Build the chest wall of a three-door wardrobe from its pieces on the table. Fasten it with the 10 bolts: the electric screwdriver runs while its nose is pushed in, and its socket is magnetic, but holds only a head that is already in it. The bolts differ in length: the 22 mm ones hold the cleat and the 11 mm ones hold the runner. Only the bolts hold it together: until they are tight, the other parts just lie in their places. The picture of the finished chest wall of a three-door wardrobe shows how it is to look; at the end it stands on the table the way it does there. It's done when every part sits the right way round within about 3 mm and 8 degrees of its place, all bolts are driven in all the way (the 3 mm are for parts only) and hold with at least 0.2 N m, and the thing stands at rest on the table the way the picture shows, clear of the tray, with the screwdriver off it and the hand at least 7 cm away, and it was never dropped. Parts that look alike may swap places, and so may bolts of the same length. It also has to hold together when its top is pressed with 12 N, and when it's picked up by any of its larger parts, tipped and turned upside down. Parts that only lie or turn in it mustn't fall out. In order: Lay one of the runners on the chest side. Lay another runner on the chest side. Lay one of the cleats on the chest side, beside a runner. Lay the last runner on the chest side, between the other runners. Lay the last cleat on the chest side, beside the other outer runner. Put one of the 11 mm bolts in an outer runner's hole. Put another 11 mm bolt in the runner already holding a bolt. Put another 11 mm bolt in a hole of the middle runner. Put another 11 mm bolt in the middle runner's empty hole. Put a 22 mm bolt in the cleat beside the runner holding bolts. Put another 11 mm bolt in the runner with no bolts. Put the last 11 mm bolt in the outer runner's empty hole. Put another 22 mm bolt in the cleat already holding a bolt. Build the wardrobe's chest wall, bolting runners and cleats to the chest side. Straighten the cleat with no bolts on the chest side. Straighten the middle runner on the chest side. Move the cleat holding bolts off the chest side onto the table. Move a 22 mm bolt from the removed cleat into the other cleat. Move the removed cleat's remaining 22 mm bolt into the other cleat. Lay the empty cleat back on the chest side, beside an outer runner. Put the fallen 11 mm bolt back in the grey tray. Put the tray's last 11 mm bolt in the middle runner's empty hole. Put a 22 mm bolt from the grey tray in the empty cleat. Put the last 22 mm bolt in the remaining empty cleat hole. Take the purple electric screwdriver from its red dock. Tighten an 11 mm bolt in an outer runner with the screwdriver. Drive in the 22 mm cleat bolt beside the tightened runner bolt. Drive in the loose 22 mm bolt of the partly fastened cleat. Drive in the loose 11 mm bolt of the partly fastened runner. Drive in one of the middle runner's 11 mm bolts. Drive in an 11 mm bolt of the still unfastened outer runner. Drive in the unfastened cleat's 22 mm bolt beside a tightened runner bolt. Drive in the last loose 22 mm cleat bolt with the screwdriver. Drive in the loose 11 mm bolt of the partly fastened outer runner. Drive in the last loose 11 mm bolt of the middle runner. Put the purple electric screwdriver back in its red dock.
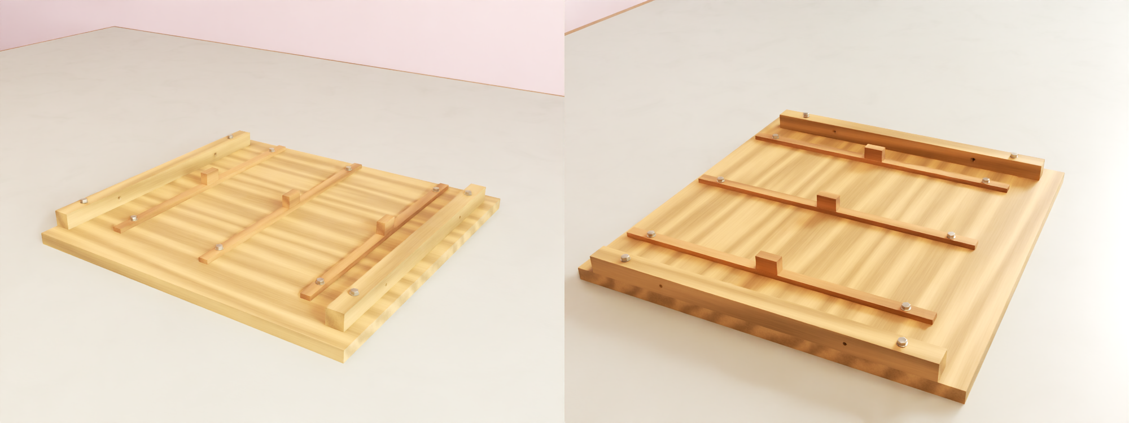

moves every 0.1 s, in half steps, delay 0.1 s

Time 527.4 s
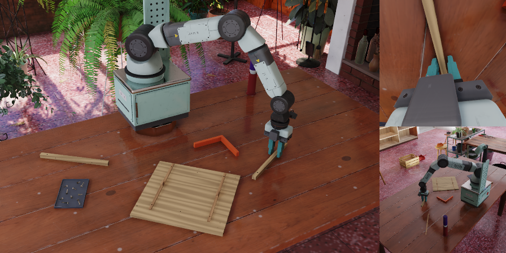C532 R587764617500600500418500557026e541642641

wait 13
R500500500500500500474
hold
hold
hold
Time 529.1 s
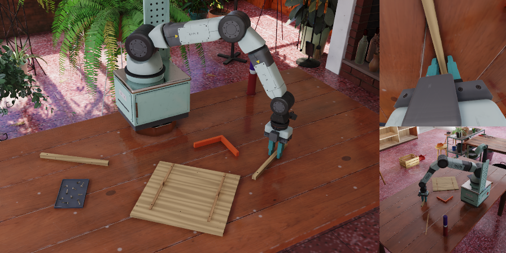C532 R587764617500600499418500557019e541643641

hold
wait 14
R500498500
R500488500
R498474496
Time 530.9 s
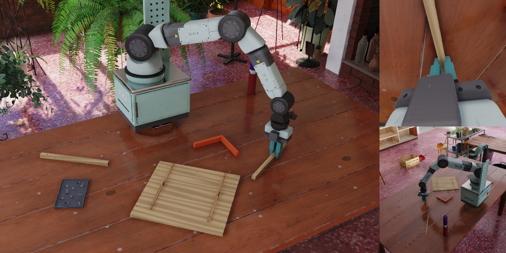C532 R587764617500600500418500557014e541643641

R485460485500498500500
R468454468500494500500
R448458449500490500500
R435468436500486500500
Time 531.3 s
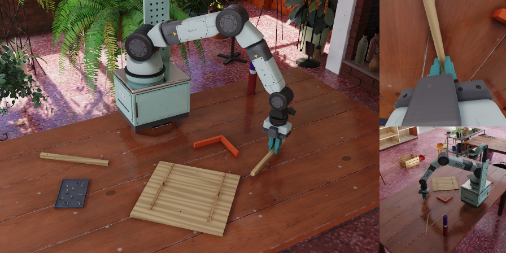C532 R583757613500600499417501556014e538636640

R431476427500486500500
R428480421500486502500
R426486423500486502500
R424492423500484500500
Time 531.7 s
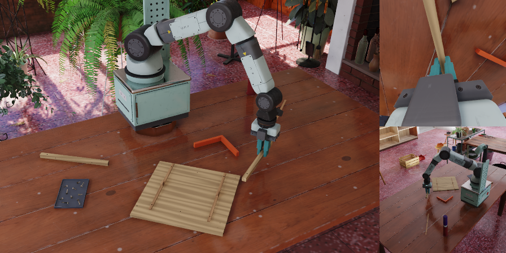C532 R569751599500600499412500547014e529628629

R420500423500484500500e445490432
R416502422500486500500
R422506421500486500500
R431510427500486500500
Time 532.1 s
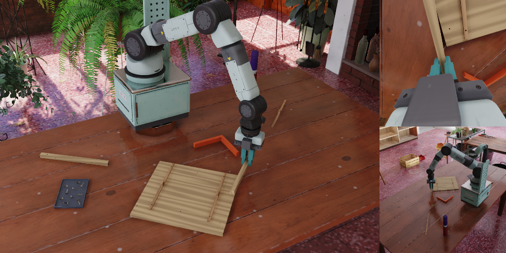C532 R553751582500600500407500537014e518626615

R437518434500488500500
R448522445500490500500
R468522466
R485518485
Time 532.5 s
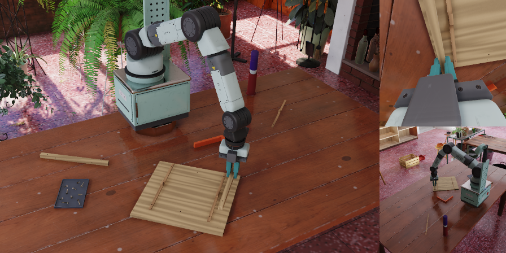C532 R539754569500600500404500528014e509629604

R494510494
R498504498
hold
R500500502500498500500
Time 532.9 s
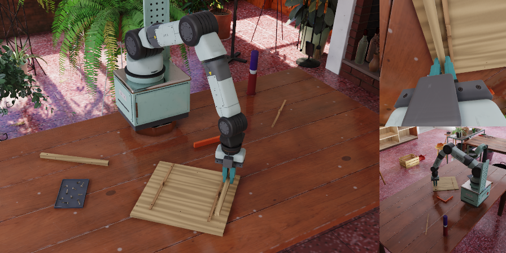C532 R537757566500600500404500528014e508631602

R500500500
hold
hold
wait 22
R499500492
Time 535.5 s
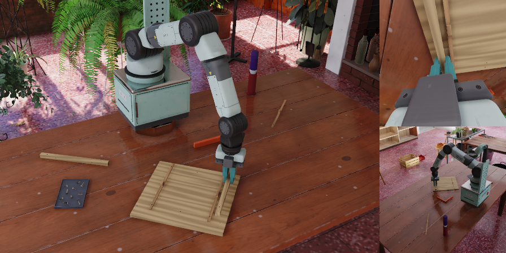C532 R537757566500600500404500527014e508631602

R499502480
R499506464
R501512456
R501518462
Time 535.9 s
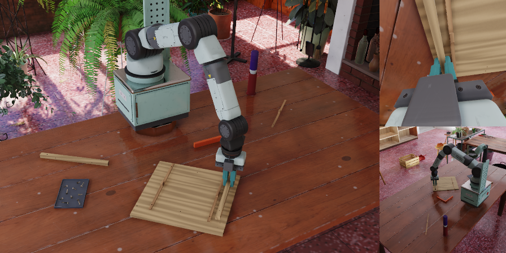C532 R537757561500600500404500527014e507633601

R503520480
R501514492
hold
hold
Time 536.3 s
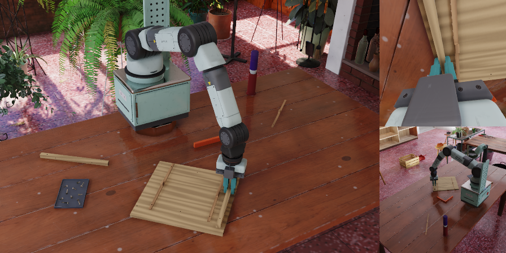C532 R537761557500600500404500527014e507638598

hold
hold
hold
hold
hold
hold
hold
hold
hold
hold
hold
hold
hold
hold
hold
R502500498
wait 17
R500502500
R500506500
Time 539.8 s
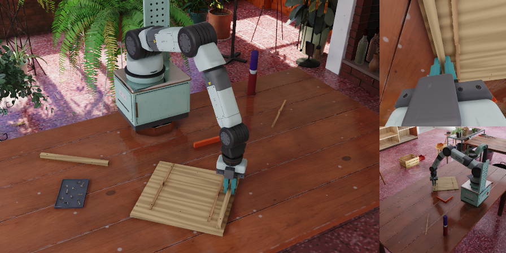C532 R538761557500600500404500527014e507638598

R500506500
R500506500
R500506500
hold
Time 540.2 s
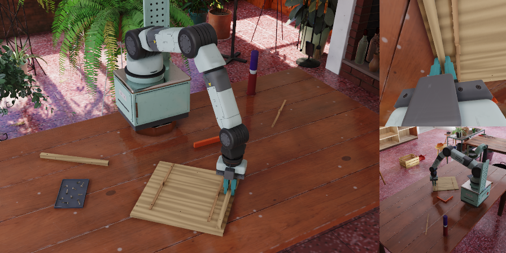C532 R538762557500600500404500527014e507639598

hold
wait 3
Re508504503
hold
hold
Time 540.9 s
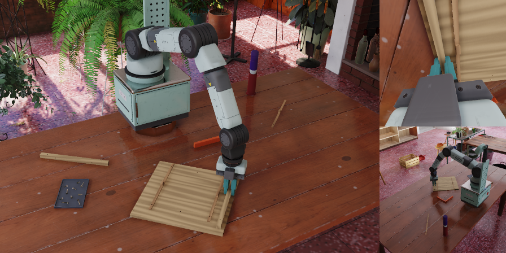C532 R538762557500600500404500527014e508639598

hold
R500506502500498500500
R500506502500496500500
hold
R500506500500500500500
R498506500500504500500
hold
R496504500500504500500
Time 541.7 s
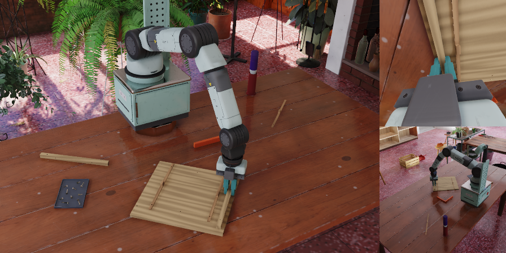C532 R538762557500600500404500527014e508639598

R498504500
R498506500500500500500
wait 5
Re513504507
hold
hold
